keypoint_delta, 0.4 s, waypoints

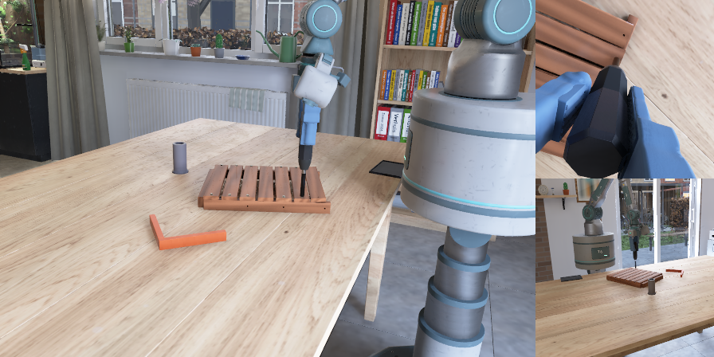R 94 226 958, -4 100 -1, 10 0 -99, 29. Base. Camera 405, 1 32 95, 100 -3 0

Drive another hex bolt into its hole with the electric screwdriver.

R500504500503501472497501529 B500500500
